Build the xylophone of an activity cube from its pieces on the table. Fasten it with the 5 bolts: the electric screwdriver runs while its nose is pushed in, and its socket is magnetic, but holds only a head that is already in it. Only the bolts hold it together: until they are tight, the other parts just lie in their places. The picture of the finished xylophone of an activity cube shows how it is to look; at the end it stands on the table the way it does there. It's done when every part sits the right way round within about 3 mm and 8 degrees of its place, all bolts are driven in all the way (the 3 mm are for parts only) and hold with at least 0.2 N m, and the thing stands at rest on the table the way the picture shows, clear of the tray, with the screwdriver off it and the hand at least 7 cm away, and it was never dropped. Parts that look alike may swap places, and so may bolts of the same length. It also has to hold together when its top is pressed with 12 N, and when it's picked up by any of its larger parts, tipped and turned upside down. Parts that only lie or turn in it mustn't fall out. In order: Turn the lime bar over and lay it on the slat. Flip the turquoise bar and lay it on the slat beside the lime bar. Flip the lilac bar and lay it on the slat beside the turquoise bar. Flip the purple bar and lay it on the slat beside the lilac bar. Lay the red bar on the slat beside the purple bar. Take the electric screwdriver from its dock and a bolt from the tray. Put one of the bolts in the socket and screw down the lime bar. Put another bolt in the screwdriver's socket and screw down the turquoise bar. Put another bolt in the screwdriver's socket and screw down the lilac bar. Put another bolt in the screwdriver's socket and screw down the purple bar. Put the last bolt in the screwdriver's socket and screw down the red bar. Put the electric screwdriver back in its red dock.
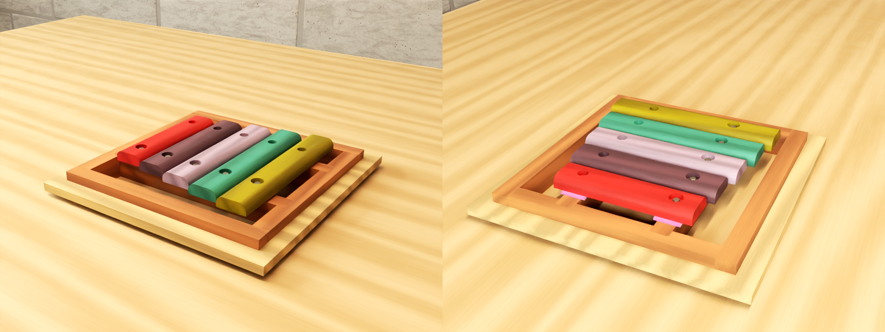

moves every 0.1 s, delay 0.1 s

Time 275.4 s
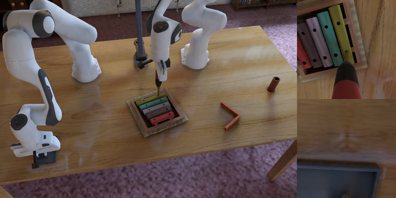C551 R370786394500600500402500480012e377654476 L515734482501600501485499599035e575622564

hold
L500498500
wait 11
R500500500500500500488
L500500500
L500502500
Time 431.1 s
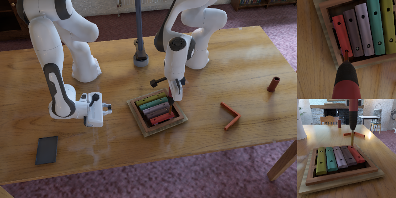C551 R454758444598515515515500401016e396641484 L530732449500600500484500599035e572625544

L500505500
hold
hold
hold
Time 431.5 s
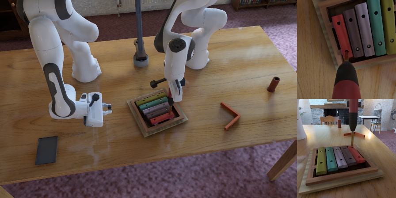C551 R454758444598515515515500401016e396641484 L530733449500600501484499599035e572625544

hold
hold
hold
hold
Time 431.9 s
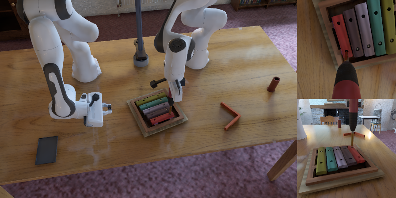C551 R454758444598515515515500401016e396641484 L530733449500600501484499599035e572625544

L500502501
L500498501
L500493501
L500490501
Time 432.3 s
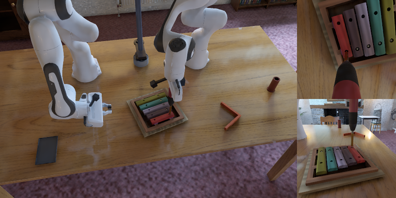C551 R454758444598515515515500401016e396641484 L530733449500600501484499599035e572625544

L500488500
hold
L500497500
hold
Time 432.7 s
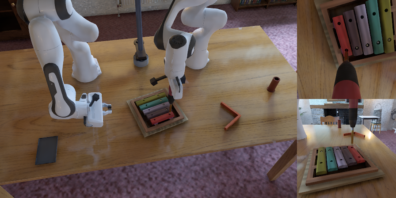C551 R454758444598515515515500401016e396641484 L530729449500600500484500599035e573624546

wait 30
L500500500
L500502500
L500505499
L500505499
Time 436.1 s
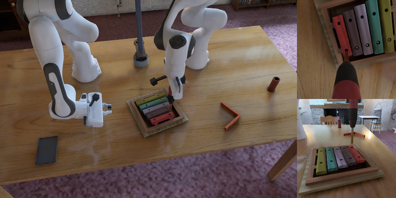C551 R454758444598515515515500401016e396641484 L530730449500600500484500599035e573624546

L500505500
L500504500
L500505500
L500504500
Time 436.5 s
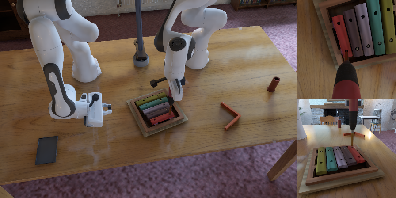C551 R454758444598515515515500401016e396641484 L530732449500600500484500599035e572625545

L500504501
L500504501
hold
hold
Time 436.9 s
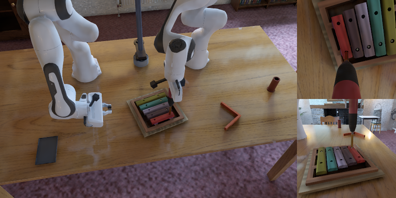C551 R454758444598515515515500401016e396641484 L530734449500600500484500599035e572625544

hold
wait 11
R501500500500500500484
R506500501500500502500 L500501500
R513500503499500505500 L500503499
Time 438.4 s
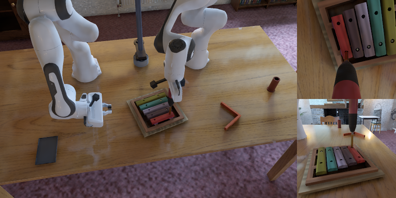C551 R454758444598515515515500401016e396641484 L530734449500600500484500599035e572625544

R525500507498500509500 L500504500
R535502511498500513500 L501504500
R545504514498500517500
R549506515497500519500 L500504500
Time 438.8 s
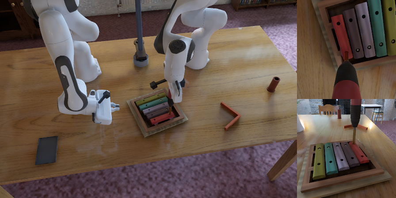C551 R465759448594530515515500401000e402637489 L530735449500600501484499599035e572625543

R552508515496500520500
R552511514496500520500
R550511514497500520500
R545511513497500518500
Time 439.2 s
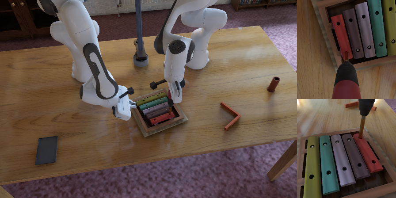C551 R487763453582555513516501401000e415633496 L530735449500600501484499599035e572625543

R538512510497500514500
R531514508497501510500 L500504500
R525516506498501506500
R521517504499500503500
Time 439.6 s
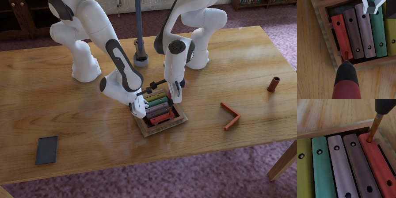C551 R502768457571569511515500401000e425636495 L530736449500600501484499599035e572625542

R514515502
R508510501
R502506500
R500505499
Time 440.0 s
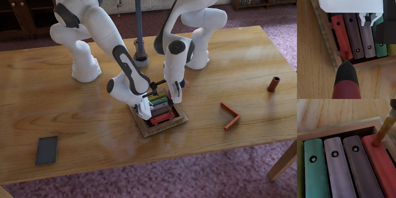C551 R507774458570571511515500401000e429641490 L530736449500600501484499599035e572625542

R500504500
R500503500 L500503501
hold
R500501499
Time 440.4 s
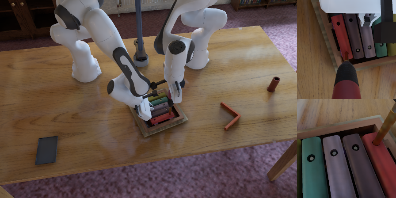C551 R507775458570571511515500401000e430643489 L530736449500600501484499599035e572625542

R500502500 L500503500
hold
R501501500
L500504500
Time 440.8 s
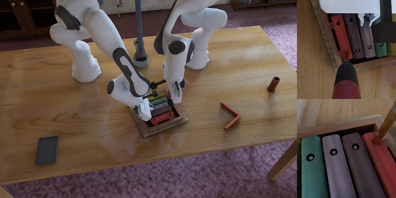C551 R507776458570571511515500401000e430643488 L530736449500600501484499599035e572625542

R501502500
hold
hold
hold
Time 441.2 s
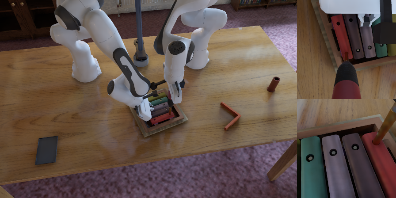C551 R507776458570571511515500401000e430643488 L530736449500600501484499599035e572625542

hold
L500504501
hold
hold
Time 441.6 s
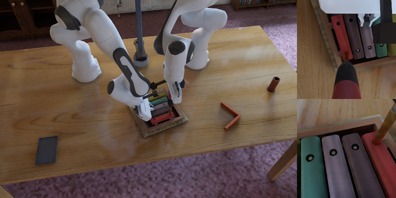C551 R507776458570571511515500401000e430643488 L530736449500600501484499599035e572625542

hold
hold
L501504500
hold
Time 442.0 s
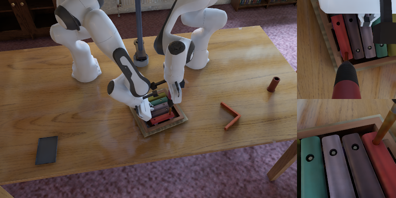C551 R507776458570571511515500401000e430643488 L530736449500600501484499599035e572625542

hold
hold
hold
L500503501
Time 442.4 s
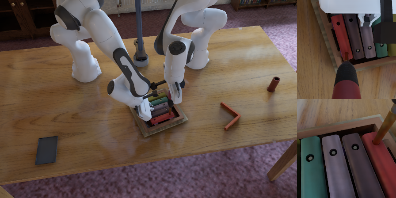C551 R507776458570571511515500401000e430643488 L530736449500600501484499599035e572626542

hold
hold
hold
hold
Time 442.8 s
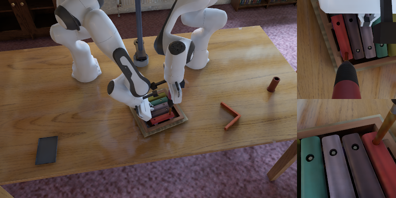C551 R507776458570571511515500401000e430643488 L530736449500600501484499599035e572625542

hold
hold
L500503501
hold
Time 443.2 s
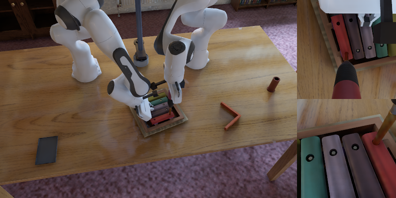C551 R507776458570571511515500401000e430643488 L530736449500600501484499599035e572625542

hold
hold
hold
hold
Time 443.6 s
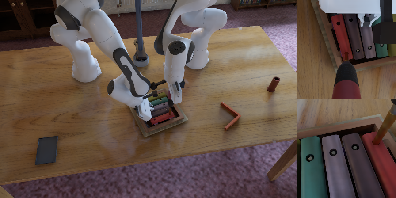C551 R507776458570571511515500401000e430643488 L530736449500600500484500599035e572625542

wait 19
L500502500
L500499501
L500495501
L500492500
L500487499
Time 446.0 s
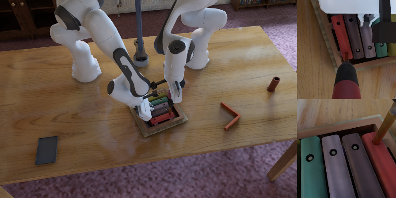C551 R507776458570571511515500401000e430643488 L530736449500600500484500599035e572625543

L500483499
L500480499
L501474500
R498499500 L507471500
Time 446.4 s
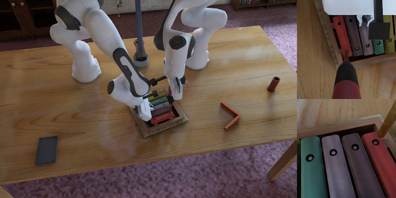C551 R507776458570571511515500401000e430643488 L530728449500600500484500599035e573624546

R494494500 L518475501
R489486498 L530482501
R483478497 L541487501
R476474495500500500540 L550489502
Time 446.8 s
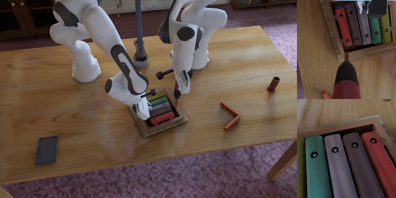C551 R504772458570571511515500401000e428641491 L539719449500600500485500599035e575623553

R470477495500500500540 L554491504
R464479494500500500540 L555492505
R459477494501499500540 L555493507
R456475493500499500535 L554492508
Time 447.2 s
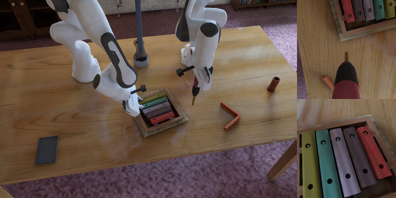C551 R490762456570571510515500401032e421632501 L561716451500600500485500599035e578622560

R456475493500500500500 L554492508
R460478494 L554493509
R469483494 L554494510
R480489496 L553495512
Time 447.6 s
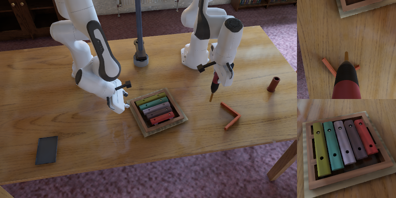C551 R473752453570571510515500401060e414625515 L584713454499600500485500599035e581622567

R490494497 L552496515
L552496516
R499500499 L551497516
L551498516
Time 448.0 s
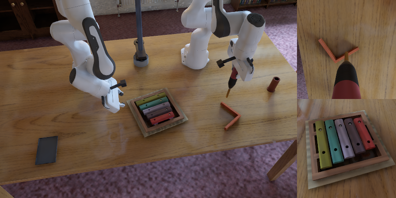C551 R469750452570570511515500401060e412624519 L607712460499600500485500599035e583622571

L551497517
L551497518
L550498519
L550499521
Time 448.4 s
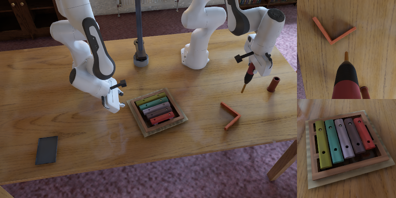C551 R469750452570570511515500401060e412624519 L628712468499600500485500599035e585623573

L550498523
L549498524
L549499524
L548501524
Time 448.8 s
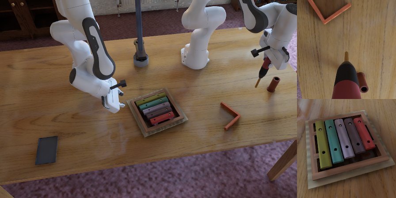C551 R469750452570570511515500401060e412624519 L649711478499600500485500599035e587623573

L547501526
L545501528
L545501531
L544502531
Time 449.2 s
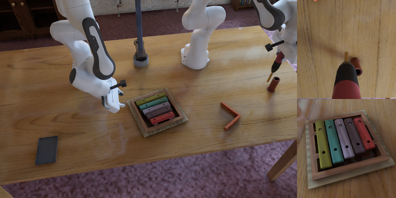C551 R469750452570570511515500401060e412624519 L669712489499600500485500599035e590623570

L540503529
L533503524
L524505517
L515508510
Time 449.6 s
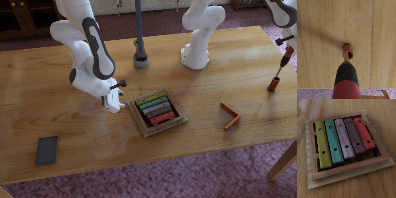C551 R469750452570570511515500401060e412624519 L685714500499600500485500599035e593623567

L506515504
L501521501
L499526499
L499528498
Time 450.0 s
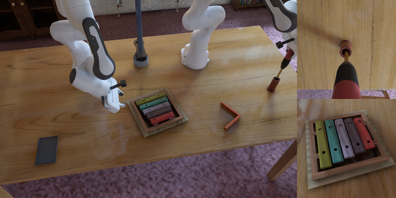C551 R469750452570571511515500401060e412624519 L687722502499600500484500599035e595623562

L500529499
L500529500
L500528501
L500525501
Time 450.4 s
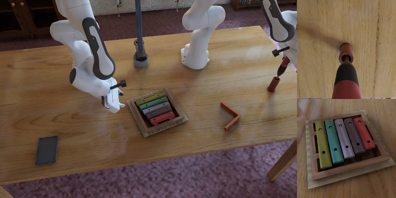C551 R469750452570571511515500401060e412624519 L687734502499600500485500599035e598624555

L501517500
L501510499
L500507499
L499505500
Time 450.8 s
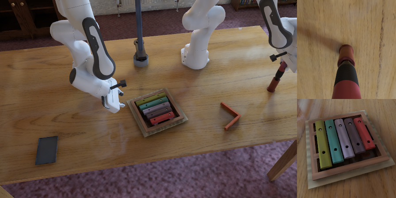C551 R469750452570571511515500401060e412624519 L687741502499600500484500599035e601626549

L500503500
L500501500
hold
L500500500500500500525
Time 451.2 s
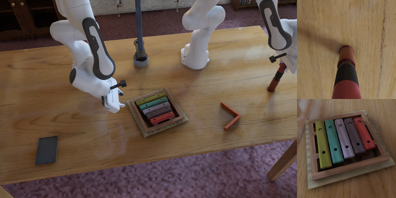C551 R469750452570570511515500401060e412624519 L687743502500600500484500599035e601626547

hold
L500500500
hold
hold
